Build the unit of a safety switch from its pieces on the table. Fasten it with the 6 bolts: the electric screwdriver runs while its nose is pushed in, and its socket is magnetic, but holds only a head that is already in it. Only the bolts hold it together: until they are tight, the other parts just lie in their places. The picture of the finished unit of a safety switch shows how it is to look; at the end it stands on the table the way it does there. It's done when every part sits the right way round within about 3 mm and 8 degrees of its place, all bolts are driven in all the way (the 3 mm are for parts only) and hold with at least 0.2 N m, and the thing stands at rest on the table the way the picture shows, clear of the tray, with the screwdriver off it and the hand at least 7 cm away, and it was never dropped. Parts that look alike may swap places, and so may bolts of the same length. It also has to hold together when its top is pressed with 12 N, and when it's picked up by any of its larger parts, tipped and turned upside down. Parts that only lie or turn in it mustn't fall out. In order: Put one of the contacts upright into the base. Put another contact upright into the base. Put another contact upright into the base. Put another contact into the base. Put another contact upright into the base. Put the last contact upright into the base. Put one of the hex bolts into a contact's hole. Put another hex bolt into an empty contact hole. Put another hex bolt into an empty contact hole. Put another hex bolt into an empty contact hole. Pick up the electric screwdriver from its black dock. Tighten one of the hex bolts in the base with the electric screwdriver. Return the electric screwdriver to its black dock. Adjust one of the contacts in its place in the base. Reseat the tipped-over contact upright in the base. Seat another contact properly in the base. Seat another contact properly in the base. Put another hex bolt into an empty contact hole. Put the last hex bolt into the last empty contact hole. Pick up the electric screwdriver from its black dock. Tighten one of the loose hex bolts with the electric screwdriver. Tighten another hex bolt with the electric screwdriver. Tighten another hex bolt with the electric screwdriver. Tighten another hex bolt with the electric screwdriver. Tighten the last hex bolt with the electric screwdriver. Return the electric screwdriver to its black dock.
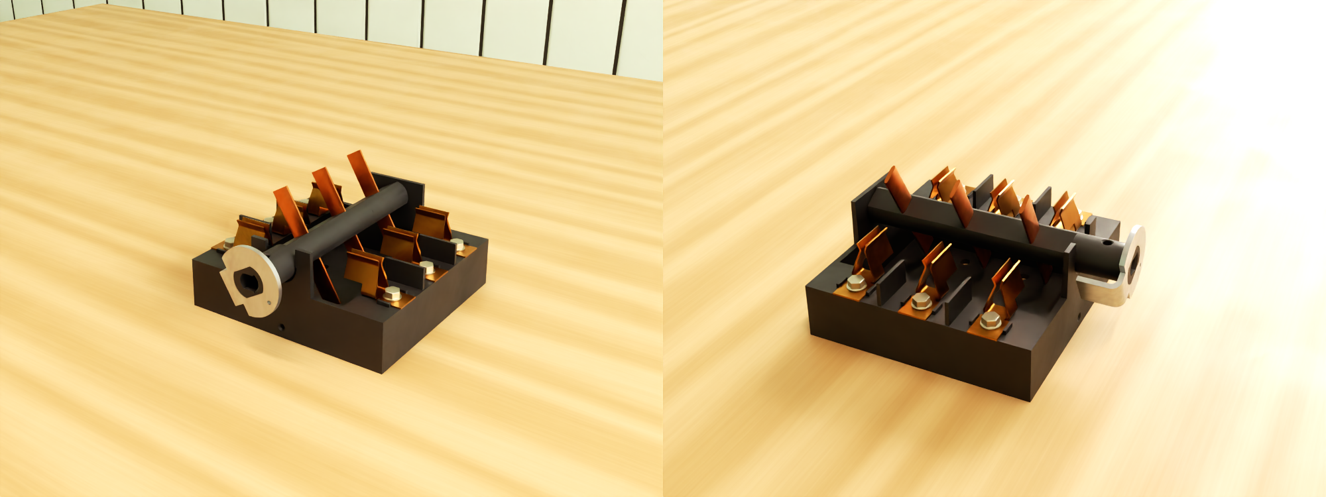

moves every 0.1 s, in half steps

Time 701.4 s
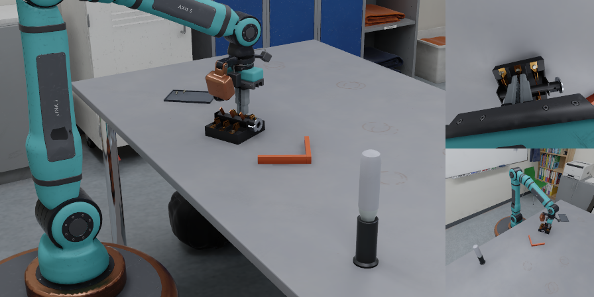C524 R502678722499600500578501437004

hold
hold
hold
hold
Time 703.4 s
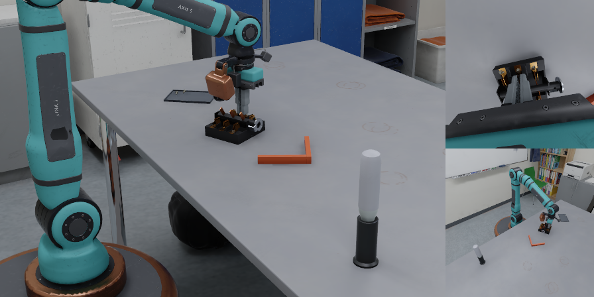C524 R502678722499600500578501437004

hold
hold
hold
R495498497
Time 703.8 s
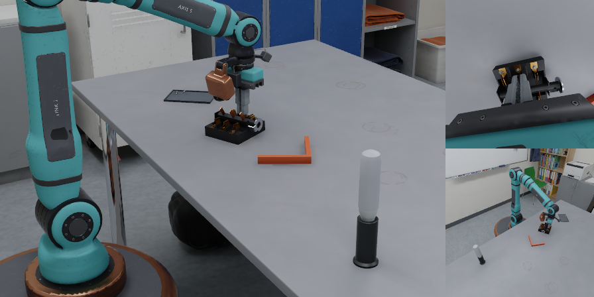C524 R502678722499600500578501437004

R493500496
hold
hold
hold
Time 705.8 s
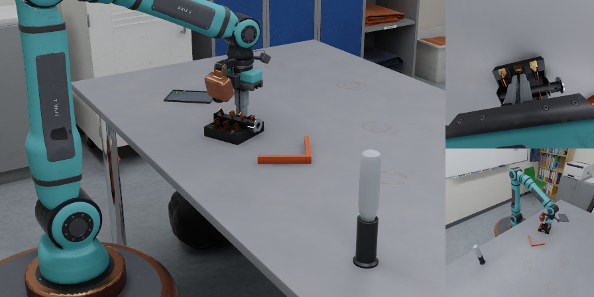C524 R501679722499600500578501437004

R498500499
hold
R498500499500500500507
R498500499
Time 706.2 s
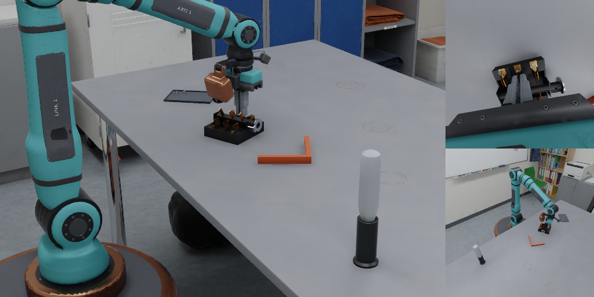C524 R501680722499600500578501437004

hold
hold
hold
hold
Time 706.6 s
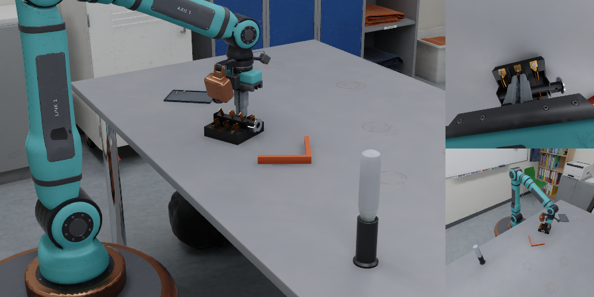C524 R501680722499600500578501437004

hold
hold
hold
hold
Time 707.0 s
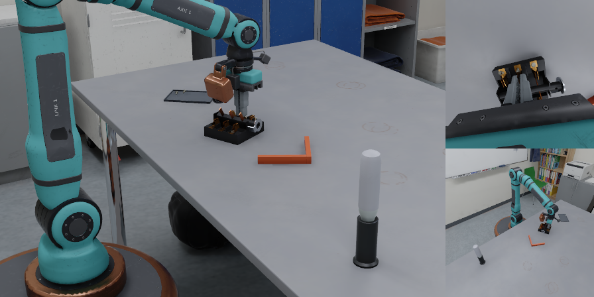C524 R501680722499600500578501437005

hold
hold
hold
R498500500500500500515
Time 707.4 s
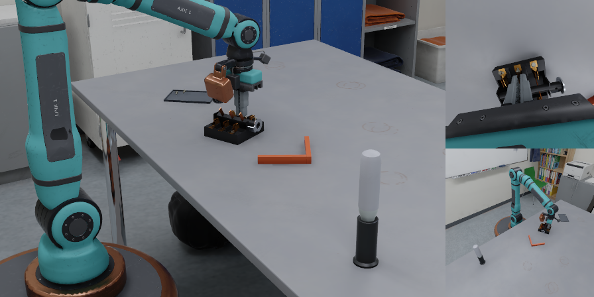C524 R501680722499600500578501437005

R498500500500500500505
hold
hold
R498496499
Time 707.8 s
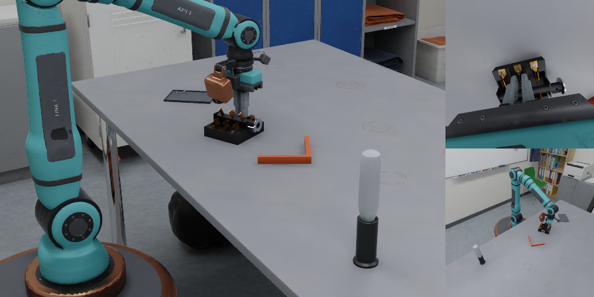C524 R501680722499600500578501437009

hold
hold
hold
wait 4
R500496500
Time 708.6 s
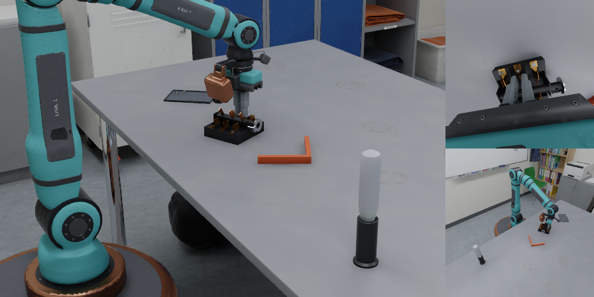C524 R501680722499600500578501437009

R500492500
R500484500
R500476500
R500476500
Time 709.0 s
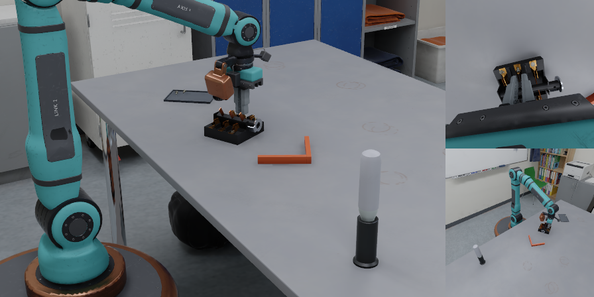C524 R501677722499600500578501437009

R500480500
R498488500
hold
hold
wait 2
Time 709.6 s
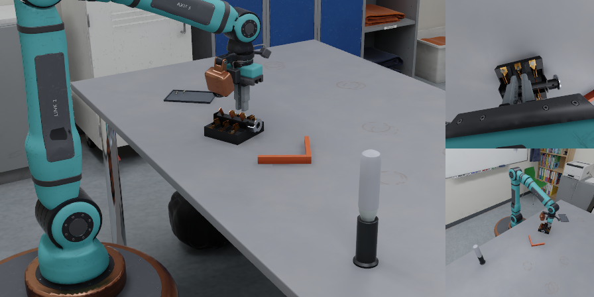C524 R501676722499600500578501437009

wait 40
R498498500500500500505
R498504499
R498510499500498500500
R498518499
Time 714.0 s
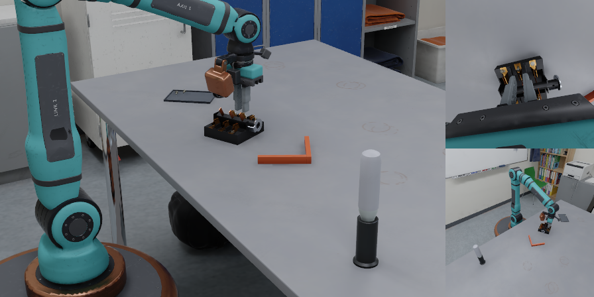C524 R501677722499600500578501437014

R498518500
R498514500
R498508499
R498502499502500500503
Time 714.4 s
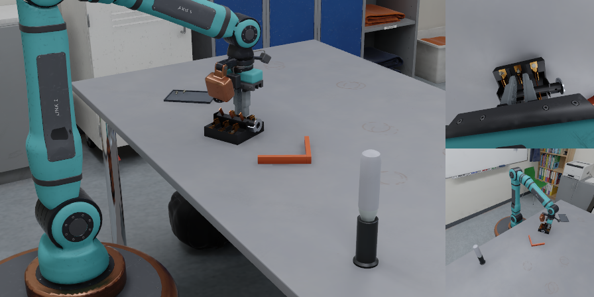C524 R501680722499600500578501438014

hold
R498496499500500498497
hold
R498498499500500500497
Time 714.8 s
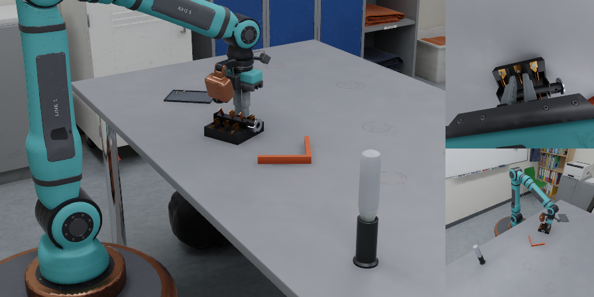C524 R501680722499600501578501438014

hold
R500498500500500500497
hold
R498496500500500500497
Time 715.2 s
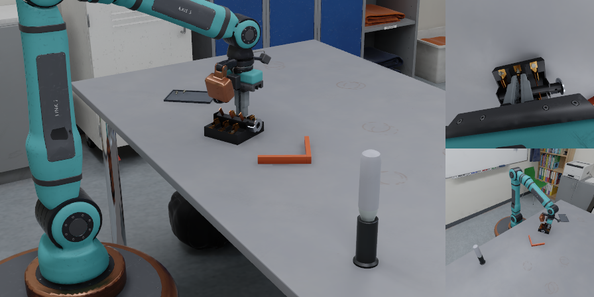C524 R501680722499600500578501438006

hold
R498498499
hold
hold
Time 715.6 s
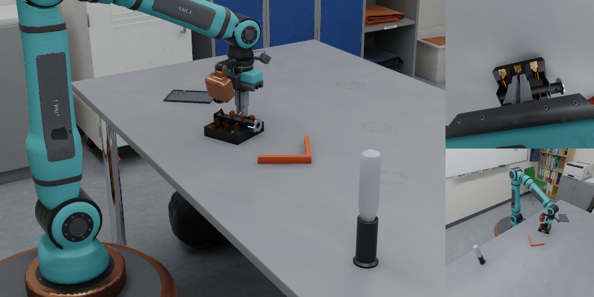C524 R501680722499600501578501438004

R498498499500500500507
hold
hold
hold
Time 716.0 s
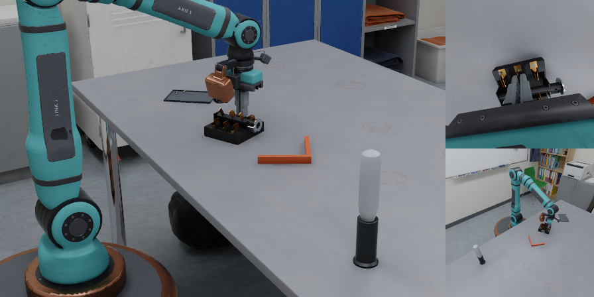C524 R501680722499600501578501438004

hold
hold
hold
hold
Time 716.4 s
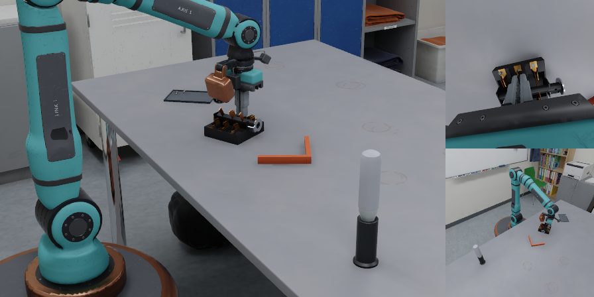C524 R501680722499600501578501438004

hold
hold
hold
hold
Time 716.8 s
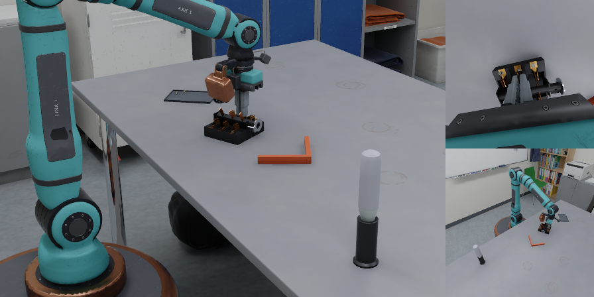C524 R501680722499600501578501438004

R498496500
R498494500
R498492499
R497490497
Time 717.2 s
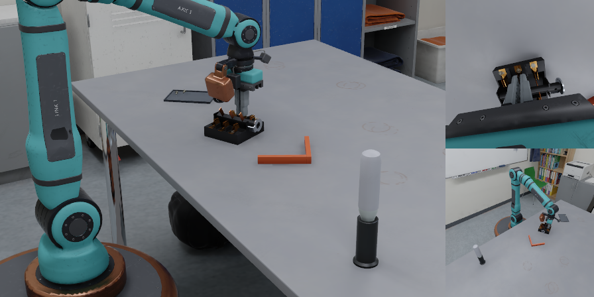C524 R501679722499600501578501438004

R497490495
hold
hold
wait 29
R496498501
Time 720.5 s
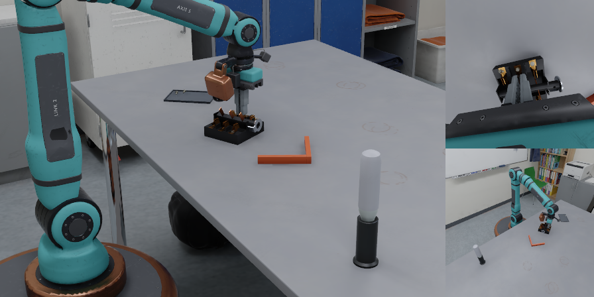C524 R501678721499600501578501438004

hold
R496500501
hold
hold
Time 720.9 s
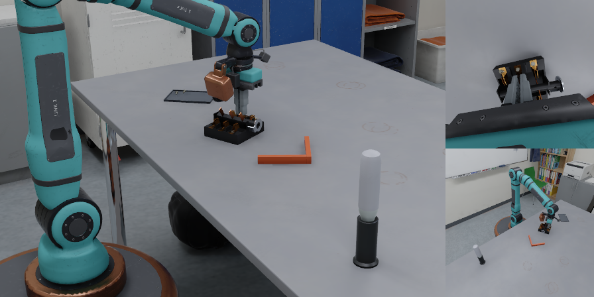C524 R501679722499600501578501438004

R498498499
hold
R500498498
R500498500
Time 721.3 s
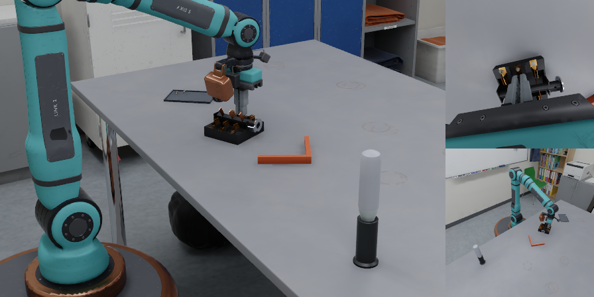C524 R501679722499600501578501438004

hold
R496498501
hold
hold
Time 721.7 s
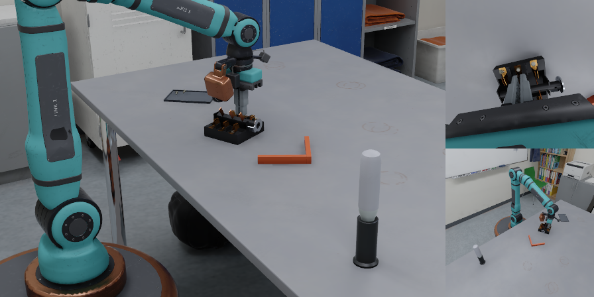C524 R501679722499600501578501438004

R498500500
hold
R498502499
hold
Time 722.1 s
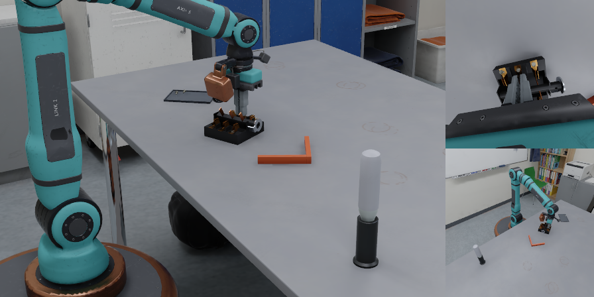C524 R501679722499600501578501438004

hold
hold
R498500500
hold
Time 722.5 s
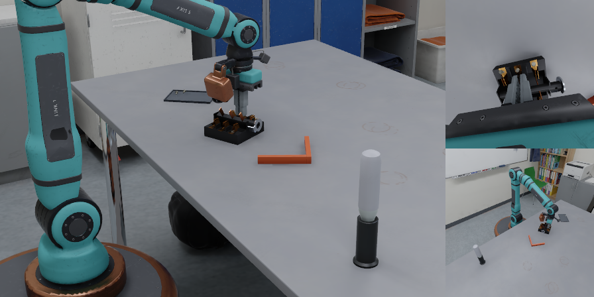C524 R501679722499600501578501438004

hold
hold
hold
R498502500
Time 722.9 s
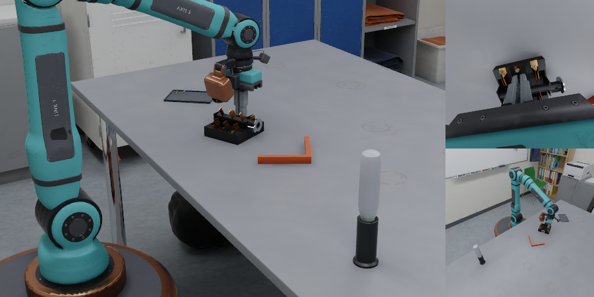C524 R501679722499600501578501438004

hold
hold
hold
hold
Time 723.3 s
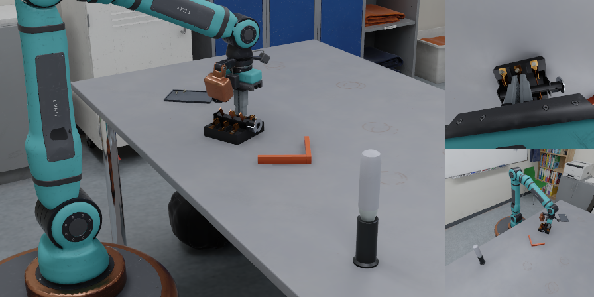C524 R501679722499600501578501438004

hold
R498502499500500500514
R498502499500500500506
hold
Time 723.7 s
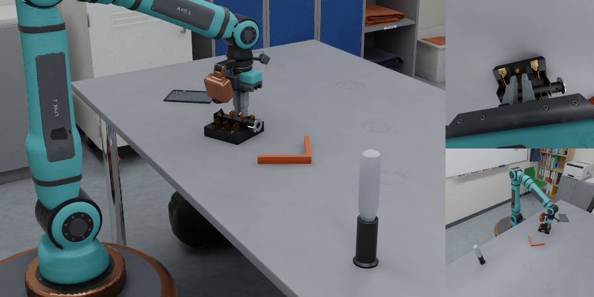C524 R501680722499600501578501438010

hold
hold
hold
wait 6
R500492500
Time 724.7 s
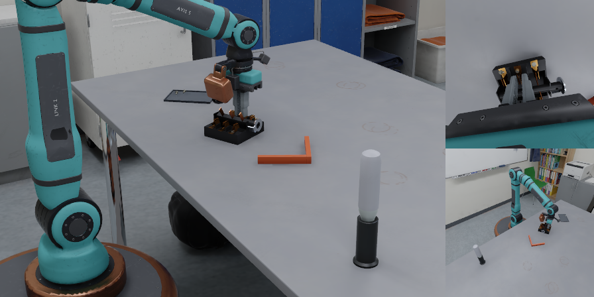C524 R501680722499600501578501438010

R500486500
R500480498
R500476498
hold
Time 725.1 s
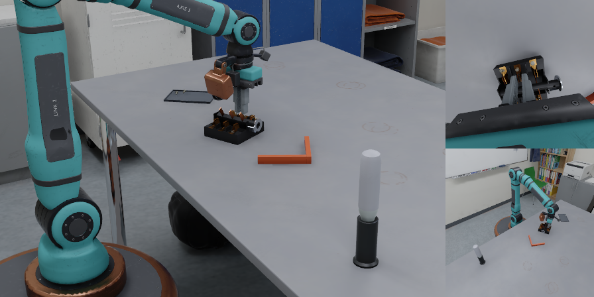C524 R501677722499600501578501438010

hold
R498496499
R498496499
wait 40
R498498500500498498504
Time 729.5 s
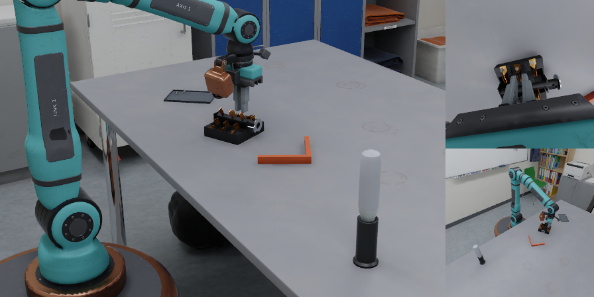C524 R501676722499600501578501438010

R498502500
R498506499
R496510499500500500500
R495514497
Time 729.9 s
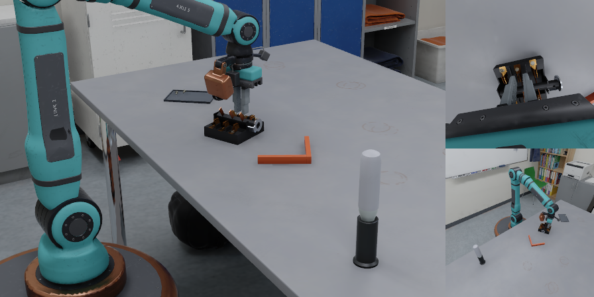C524 R501678722500600500579501438014

R496512499
R496510499500500500503
hold
R498500499500500500497
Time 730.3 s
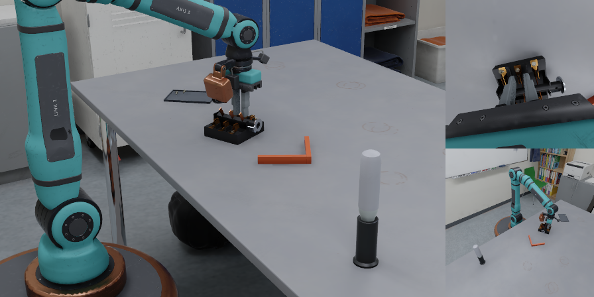C524 R501680721499600500579501438016

R498498500
R498498500500500500497
hold
R498498499500500500497
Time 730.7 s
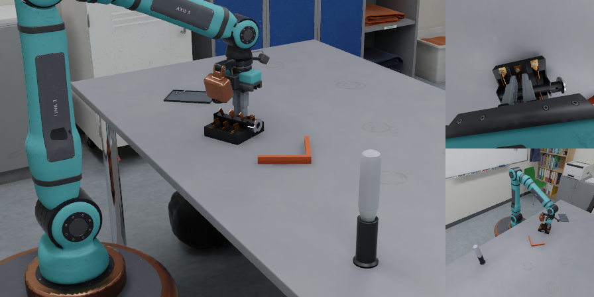C524 R501680722499600500579501438007

hold
R498498499500500500497
hold
hold
